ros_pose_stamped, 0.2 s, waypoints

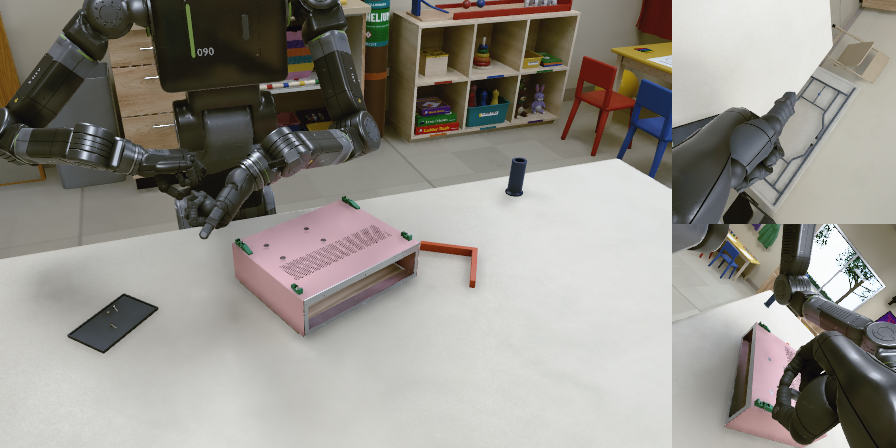R 292 -119 214, 3 41 -91, -17 90 40, 0, tips 17 39 106, 19 52 108, 7 45 62, -10 43 56, -22 42 51. L 487 -167 307, 6 -96 28, -45 23 87, 0, tips 66 -95 80, 21 -42 77, 5 -34 70, -11 -32 68, -29 -46 76. Base. Camera 1390 -193 792, -81 27 -52, 32 95 0
right_pose: {position: {x: 0.2917, y: -0.1188, z: 0.2138}, orientation: {x: -0.078, y: 0.975, z: 0.205, w: 0.034}}
right_gripper: {position: 0.0000}
right_thumb: {thumb_x: 0.0173, thumb_y: 0.0393, thumb_z: 0.1064}
right_index: {index_x: 0.0190, index_y: 0.0515, index_z: 0.1081}
right_middle: {middle_x: 0.0065, middle_y: 0.0451, middle_z: 0.0625}
right_ring: {ring_x: -0.0101, ring_y: 0.0428, ring_z: 0.0557}
right_little: {little_x: -0.0218, little_y: 0.0422, little_z: 0.0509}
left_pose: {position: {x: 0.4866, y: -0.1669, z: 0.3069}, orientation: {x: 0.589, y: -0.115, z: 0.201, w: 0.775}}
left_gripper: {position: 0.0000}
left_thumb: {thumb_x: 0.0656, thumb_y: -0.0948, thumb_z: 0.0797}
left_index: {index_x: 0.0213, index_y: -0.0415, index_z: 0.0771}
left_middle: {middle_x: 0.0049, middle_y: -0.0341, middle_z: 0.0696}
left_ring: {ring_x: -0.0109, ring_y: -0.0321, ring_z: 0.0681}
left_little: {little_x: -0.0287, little_y: -0.0462, little_z: 0.0764}
base: {forward: 0.0000, left: 0.0000, turn_left: 0.000}

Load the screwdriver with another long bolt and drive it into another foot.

right_pose: {position: {x: 0.2917, y: -0.1194, z: 0.2148}, orientation: {x: -0.078, y: 0.975, z: 0.205, w: 0.034}}
right_thumb: {thumb_x: 0.0174, thumb_y: 0.0431, thumb_z: 0.1051}
right_index: {index_x: 0.0203, index_y: 0.0463, index_z: 0.1040}
right_middle: {middle_x: 0.0065, middle_y: 0.0449, middle_z: 0.0626}
right_ring: {ring_x: -0.0103, ring_y: 0.0430, ring_z: 0.0554}
right_little: {little_x: -0.0211, little_y: 0.0414, little_z: 0.0513}
left_pose: {position: {x: 0.4867, y: -0.1669, z: 0.3075}, orientation: {x: 0.591, y: -0.113, z: 0.198, w: 0.773}}
left_thumb: {thumb_x: 0.0641, thumb_y: -0.0957, thumb_z: 0.0796}
left_index: {index_x: 0.0217, index_y: -0.0427, index_z: 0.0739}
left_middle: {middle_x: 0.0049, middle_y: -0.0363, middle_z: 0.0649}
left_ring: {ring_x: -0.0110, ring_y: -0.0334, ring_z: 0.0645}
left_little: {little_x: -0.0288, little_y: -0.0461, little_z: 0.0751}
base: {forward: 0.0000, left: -0.0001, turn_left: 0.000}
